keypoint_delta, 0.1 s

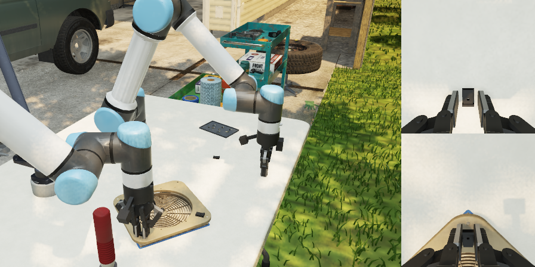R -150 677 809, 0 100 -1, -96 0 29, 15. L 232 706 1171, -1 100 0, 26 0 97, 26. Camera 732, 0 44 90, 100 -1 0

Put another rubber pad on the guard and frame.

R500500500486501504514501496 L500500500493500475507500525
